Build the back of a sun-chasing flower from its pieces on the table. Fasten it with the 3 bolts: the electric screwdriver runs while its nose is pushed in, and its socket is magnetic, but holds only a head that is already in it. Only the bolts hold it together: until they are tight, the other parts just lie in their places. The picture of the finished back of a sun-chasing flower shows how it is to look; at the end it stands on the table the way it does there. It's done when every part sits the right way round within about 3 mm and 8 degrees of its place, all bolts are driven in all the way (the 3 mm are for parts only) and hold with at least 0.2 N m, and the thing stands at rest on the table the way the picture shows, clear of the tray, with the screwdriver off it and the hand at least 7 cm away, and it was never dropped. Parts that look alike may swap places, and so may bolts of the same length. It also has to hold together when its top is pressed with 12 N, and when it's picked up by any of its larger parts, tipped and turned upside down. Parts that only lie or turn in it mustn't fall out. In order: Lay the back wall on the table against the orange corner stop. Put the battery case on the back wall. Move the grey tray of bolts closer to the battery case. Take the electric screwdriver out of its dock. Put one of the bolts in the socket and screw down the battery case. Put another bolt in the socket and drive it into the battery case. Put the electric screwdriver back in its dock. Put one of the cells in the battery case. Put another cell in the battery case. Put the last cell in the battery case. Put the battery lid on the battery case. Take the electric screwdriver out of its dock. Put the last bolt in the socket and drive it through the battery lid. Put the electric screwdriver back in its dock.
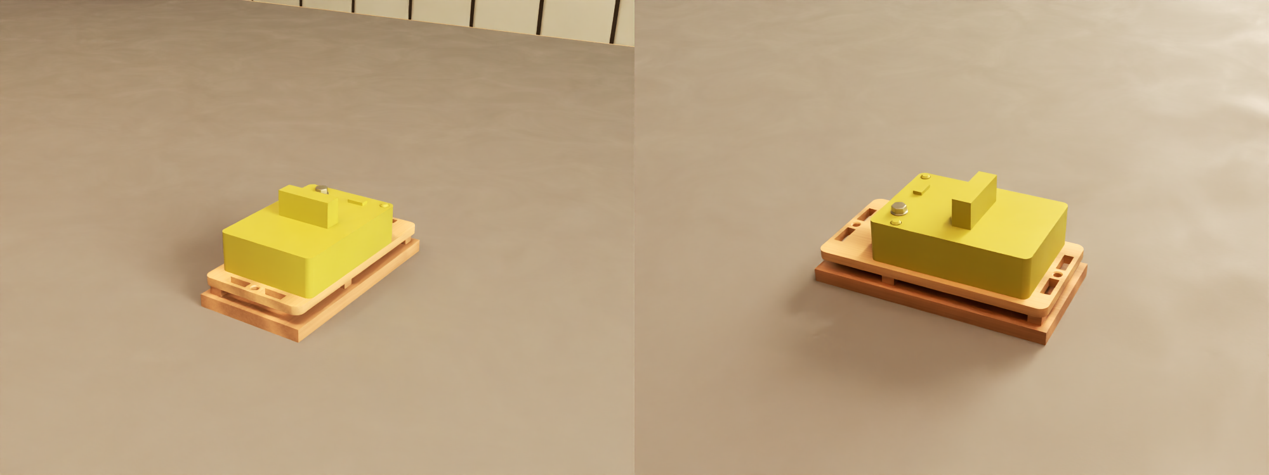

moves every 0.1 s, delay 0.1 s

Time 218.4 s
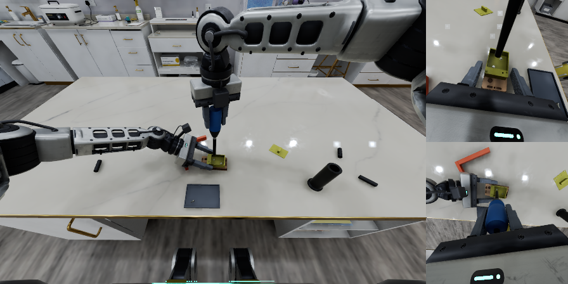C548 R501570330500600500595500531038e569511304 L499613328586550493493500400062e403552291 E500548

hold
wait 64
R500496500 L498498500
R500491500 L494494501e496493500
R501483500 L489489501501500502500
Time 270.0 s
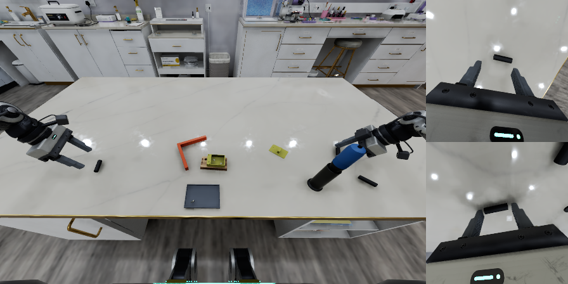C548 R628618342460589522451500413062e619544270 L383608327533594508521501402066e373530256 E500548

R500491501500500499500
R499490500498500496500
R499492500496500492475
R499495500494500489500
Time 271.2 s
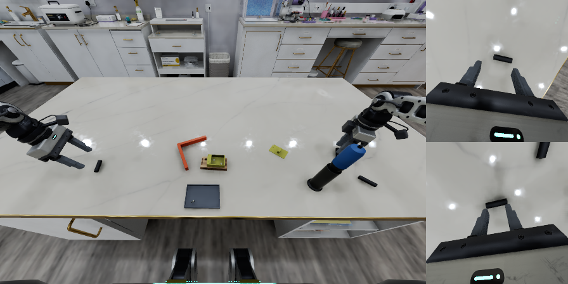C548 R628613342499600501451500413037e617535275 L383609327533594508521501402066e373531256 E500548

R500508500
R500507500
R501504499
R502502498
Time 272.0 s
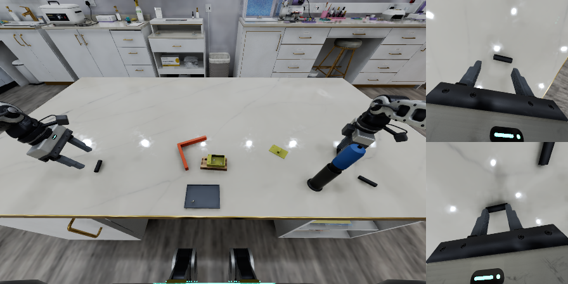C548 R631616341500600500451500413037e617536275 L383609327533594508521501402066e373531256 E500548

R509501494
R507501495
R505501497
hold
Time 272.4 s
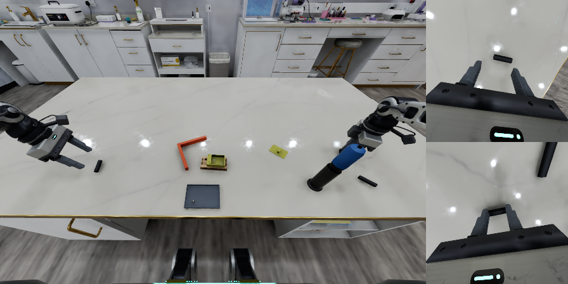C548 R634616339500600500451500413037e618537273 L383609327533594508521501402066e373531256 E500548

hold
hold
hold
hold
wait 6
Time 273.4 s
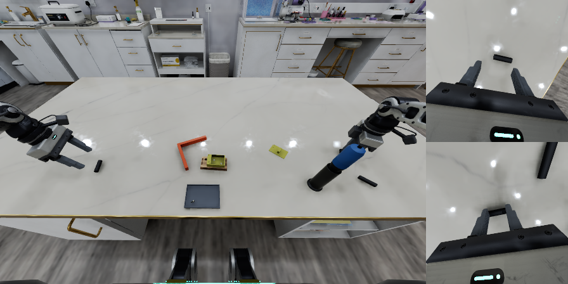C548 R635616339500600500451500413036e618537273 L383609327533594508521501402066e373531256 E500548

hold
R497501502
R494501503
R490501506
R488501507
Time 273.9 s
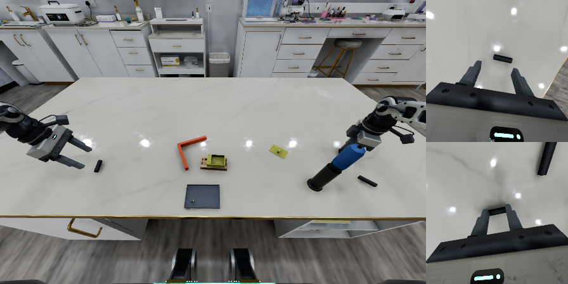C548 R633616339500600500451500413036e618537274 L383609327533594508521501402066e373531256 E500548

R488501506
R491501505
R495501503
R498501501
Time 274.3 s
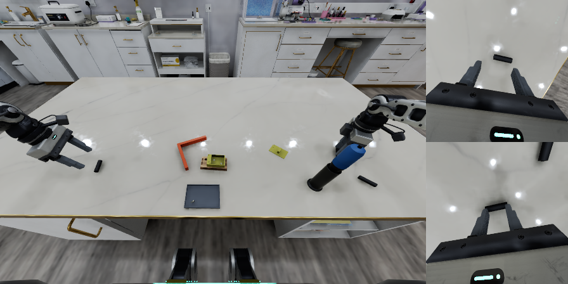C548 R629616342500600500451500413036e616537275 L383609327533594508521501402066e373531256 E500548

R500500500
R500499500
R500498500
R500496500
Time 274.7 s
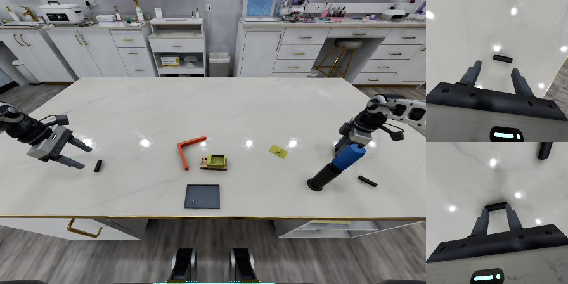C548 R628616342500600500451500413037e616536276 L383609327533594508521501402066e373531256 E500548

R501494500
R501493500500500500525
R502498499
R504503498
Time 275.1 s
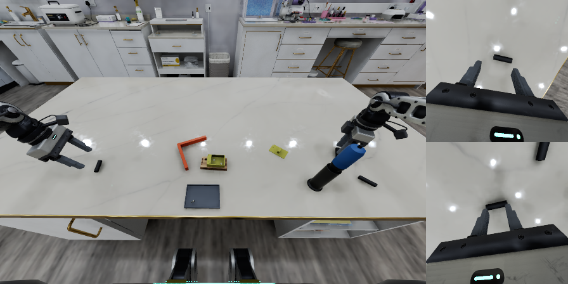C548 R629614342500600500451500413052e617536275 L383609327533594508521501402066e373531256 E500548

R503507498
R501508499
R500506500
hold
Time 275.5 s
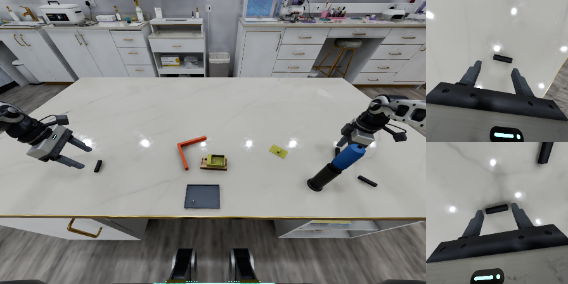C548 R630616341500600499451500413062e617537275 L383609327533594508521501402066e373531256 E500548

hold
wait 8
R500498500
R500493500
R498490500500500500475
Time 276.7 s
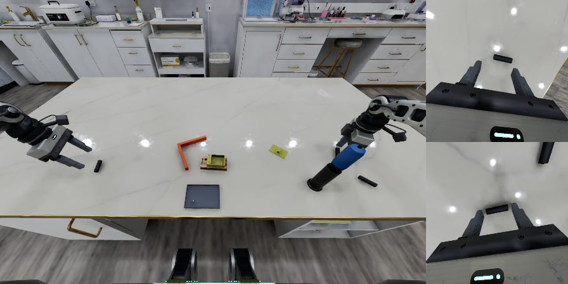C548 R630616341500600500451500413062e617537275 L383609327533594508521501402066e373531256 E500548

R496492502
R494498504
R496504503
R498508501
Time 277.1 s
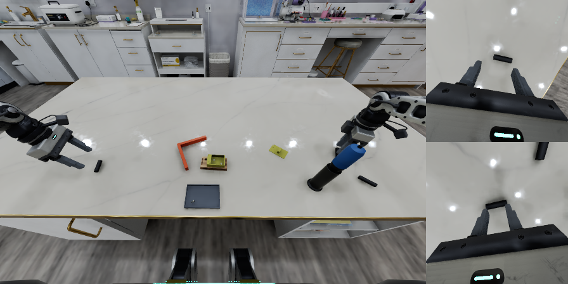C548 R628614342500600500451500413037e617536275 L383609327533594508521501402066e373531256 E500548

R500507500
R501504500
R502502499
R505501497
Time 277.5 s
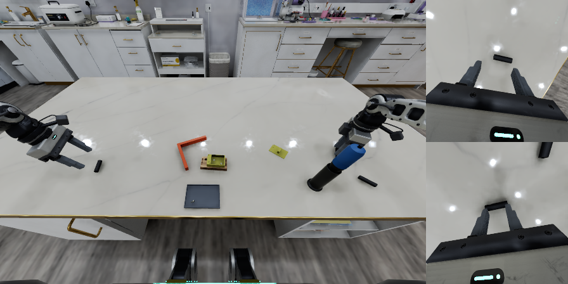C548 R628616342500600500451500413036e616537276 L383609327533594508521501402066e373531256 E500548

R508501495
R510501494
R510501494
R510501494
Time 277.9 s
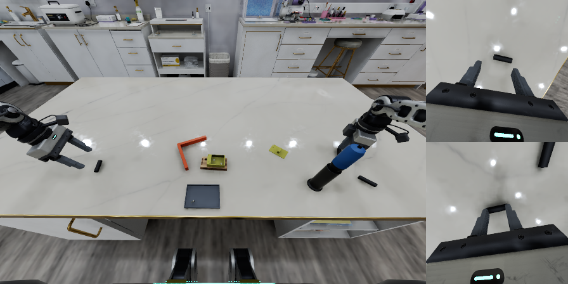C548 R632616340500600500451500413037e617537275 L383609327533594508521501402066e373531256 E500548

R508501495
R506501496
hold
hold
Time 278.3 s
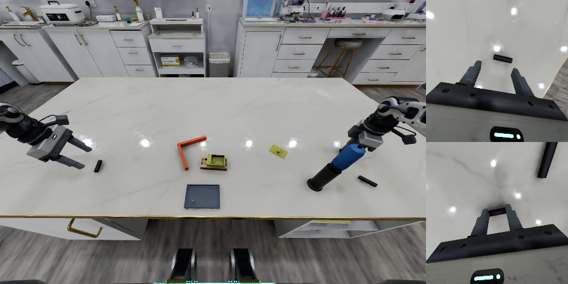C548 R635616339500600500451500413037e618537273 L383609327533594508521501402066e373531256 E500548

hold
hold
hold
hold
hold
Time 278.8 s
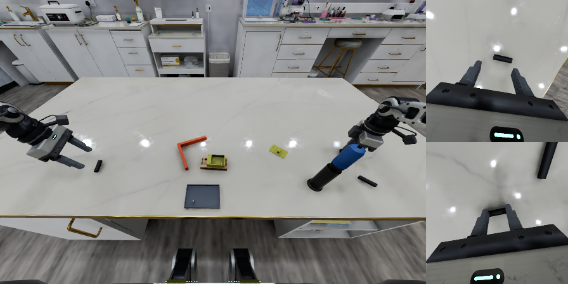C548 R635616339500600500451500413037e618537273 L383609327533594508521501402066e373531256 E500548

hold
R500501500
hold
hold
R498501501
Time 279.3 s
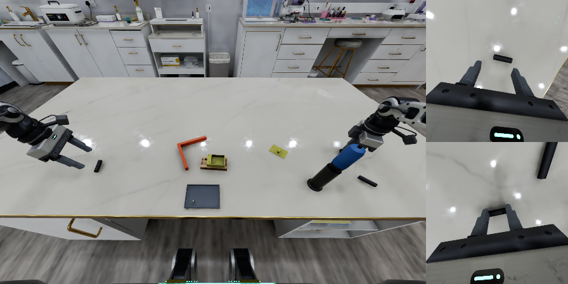C548 R635616338500600500451500413037e618537273 L383609327533594508521501402066e373531256 E500548

R495501503
R491501505
R488501507
R487501507
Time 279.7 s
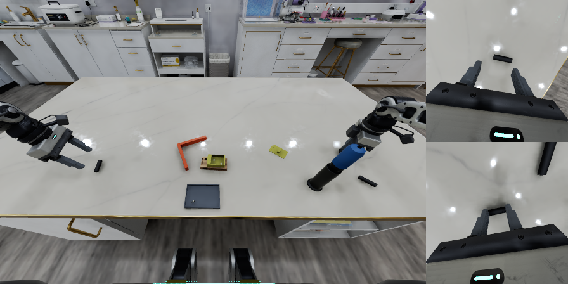C548 R633616340500600500451500413037e618537274 L383609327533594508521501402066e373531256 E500548

R489501506
R493501504
R497501502
hold
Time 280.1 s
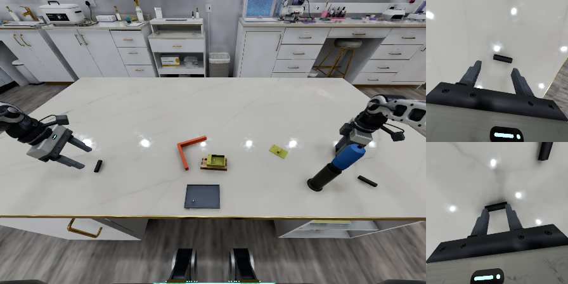C548 R629616342500600500451500413036e616537276 L383609327533594508521501402066e373531256 E500548

R500500500
R500499500
R500497500
R500494500
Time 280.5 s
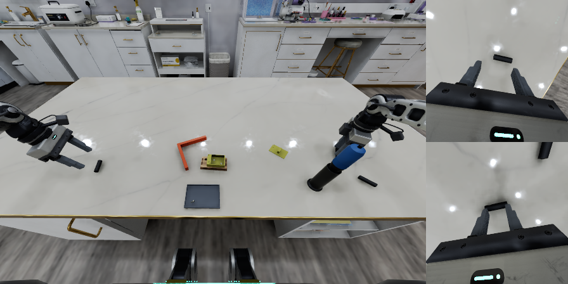C548 R628616342500600500451500413037e616537276 L383609327533594508521501402066e373531256 E500548

R500493500
R501495500500500500525
R504500498
R504505498
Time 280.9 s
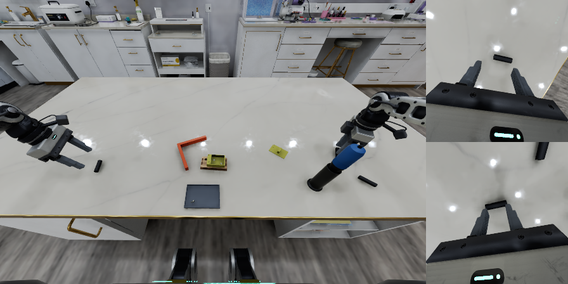C548 R628614342500600499451500413052e617536275 L383609327533594508521501402066e373531256 E500548

R502509499
R500507501
hold
R500501500
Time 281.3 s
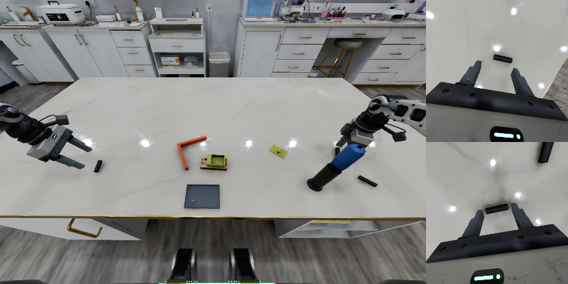C548 R630616341500600499451500413062e616537275 L383609327533594508521501402066e373531256 E500548

hold
hold
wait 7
R500500500500500499500
R500500499499500498500
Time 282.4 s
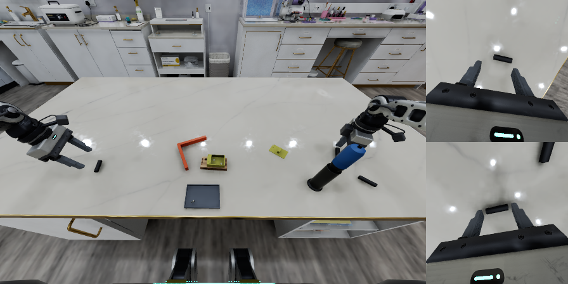C548 R630617342500600499451500413062e616537275 L383609327533594508521501402066e373531256 E500548

R500500499498500497500
R500500500498500497500
R500500500499500498500
hold
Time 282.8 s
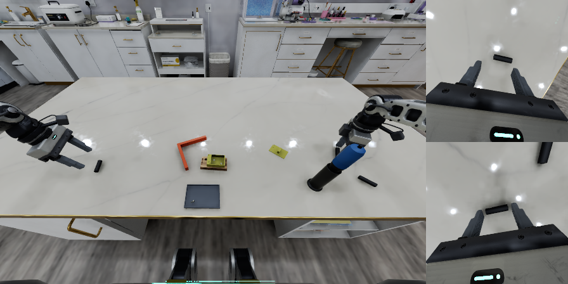C548 R630617341504600497451500413062e616537276 L383609327533594508521501402066e373531256 E500548

hold
R500500500500500500460
R500500500500500500460
R500501500500500500460
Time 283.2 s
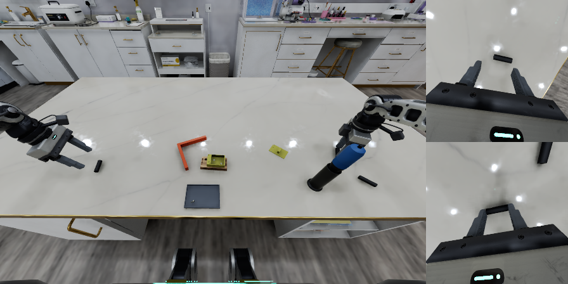C548 R630617341505600497451500413048e616537276 L383609327533594508521501402066e373531256 E500548

R500501500500500500490
R500500500500499500490
R500498500500499500490
R500494500500500500500
R500491500
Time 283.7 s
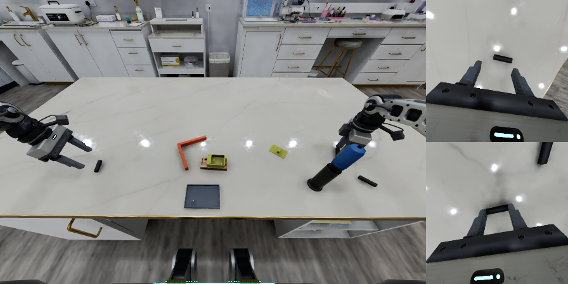C548 R630616341505600497452500413047e616537276 L383609327533594508521501402066e373531256 E500548

R500491500e501493500
R500494500
hold
hold
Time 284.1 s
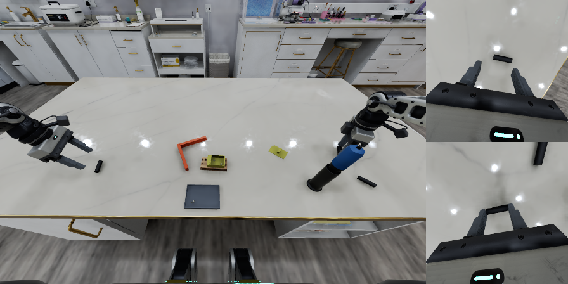C548 R630614341505600497451500413047e616535276 L383609327533594508521501402066e373531256 E500548

R500500500
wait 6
R500498500
R500493500
R498485500500499500500
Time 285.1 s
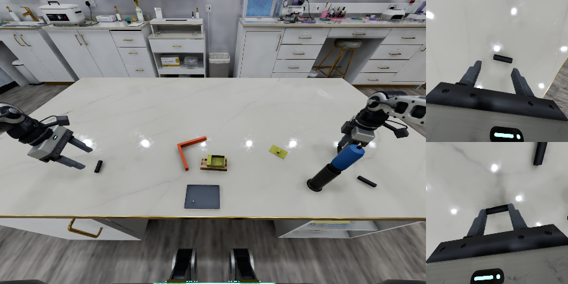C548 R630613341505600497451500413047e617535275 L383609327533594508521501402066e373531256 E500548

R494475501500498500500
R486472505499494500500
R474477508499489501500
R464486511499484501500
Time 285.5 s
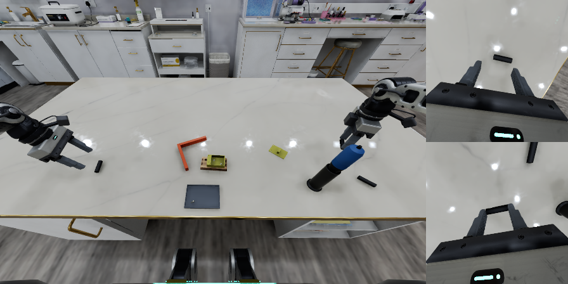C548 R625603343505600497457500410047e618531274 L383609327533594508521501402066e373531256 E500548

R460494513499482501500
R458499513499482501500
R458501511499482501500
R458501508499482501500e488497514
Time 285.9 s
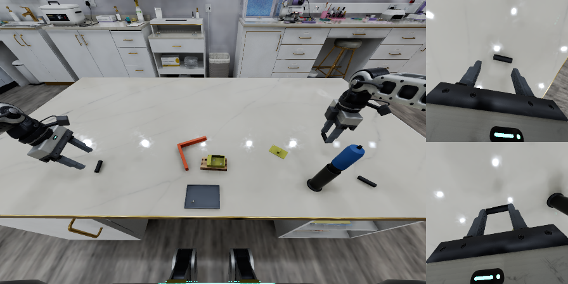C548 R608601348504600497482498402047e614530279 L383609327533594508521501402066e373531256 E500548

R458501506499482501500
R460500505499482501500
R461500503499482501500
R462499499499482500500
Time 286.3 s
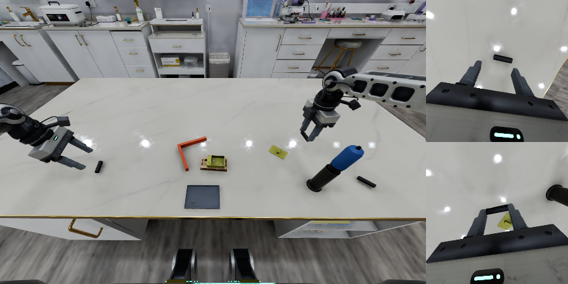C548 R590601350504600497509496400047e609530285 L383610327533594508521501402066e373531256 E500548

R462500496499482500500
R461500495499482501500
R461501494499482501500
R461500492499482500500e488496510
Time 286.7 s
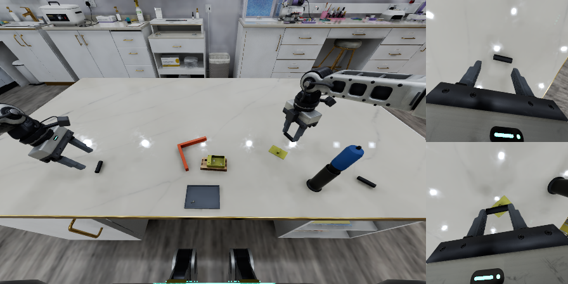C548 R574601349504600497536495407047e605530289 L383610327533594508521501402066e373531256 E500548

R460500491499482500500
R460500490499482500500
R461501489499482500500
R462500488499482500500
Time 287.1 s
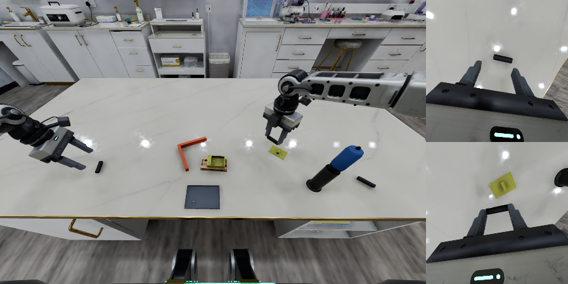C548 R556602345506600497559494420047e600529293 L383610327533594508521501402066e373531256 E500548

R462500487499482500500
R461499487499482500500
R461499487499482500500e478496512
R461499487499482500500
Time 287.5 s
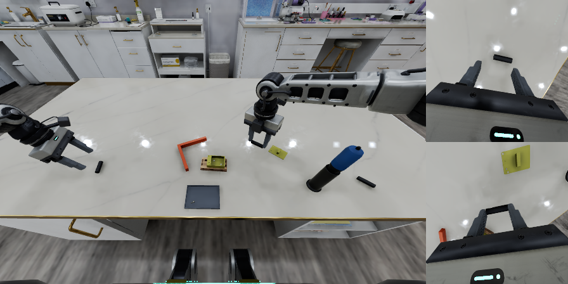C548 R540602339507600497579493439047e593529298 L383610327533594508521501402066e373531256 E500548

R461500487499482499500
R461499487499482499500
R462500488499482500500
R462500488499482500500
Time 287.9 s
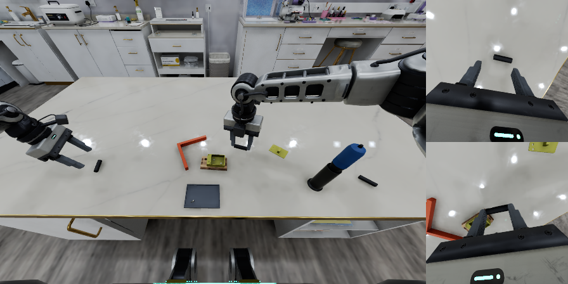C548 R523600334509600498592491462047e582526303 L383608327533594508521501402066e373530256 E500548

R462501488499482499500
R465503489500483499500
R472509491500487500500
R482513494500492500500
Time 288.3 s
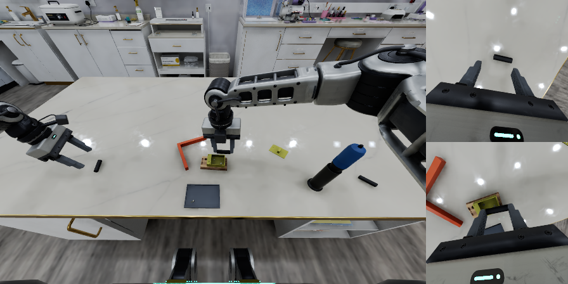C548 R508601329511599499599489487047e569527306 L383608327533594508521501402066e373530256 E500548

R493514498500496500500
R499510500
R501505500
hold
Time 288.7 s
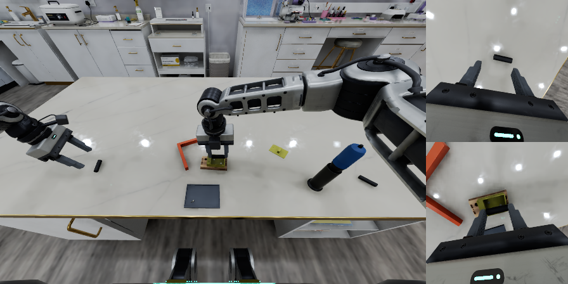C548 R504606328511599500599489493047e565530307 L383608327533594508521501402066e373530256 E500548

R500500500
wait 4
R500501500
R500503501
R500505501
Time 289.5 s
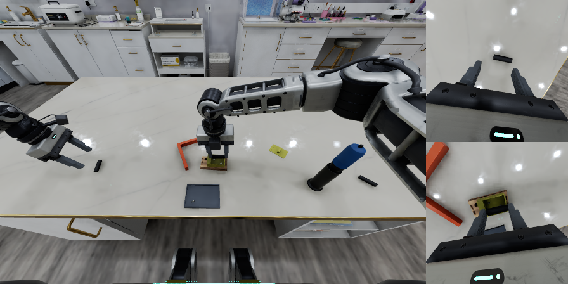C548 R505606328511599500599489492047e565531307 L383608327533594508521501402066e373530256 E500548

R499505500
R499504500
R499504500
R499503500
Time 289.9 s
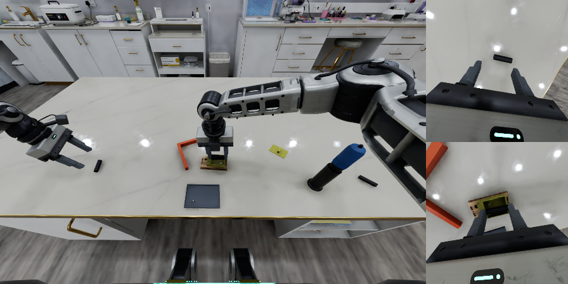C548 R504608328511599500599489492047e564532307 L383608327533594508521501402066e373530256 E500548

R498502500
hold
R498500500
R499501500500500501500
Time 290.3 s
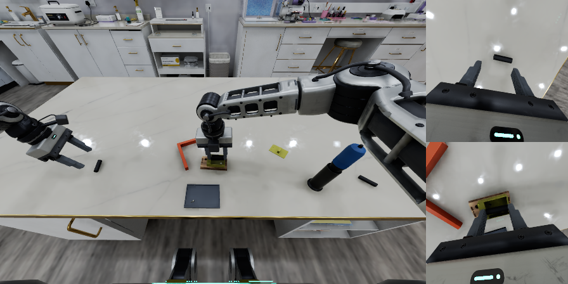C548 R504609328511599500599489493047e564532307 L383608327533594508521501402066e373530256 E500548

R499502500500500503500
R500502501500500504500
R499502501500500504500
R499502500500500505500
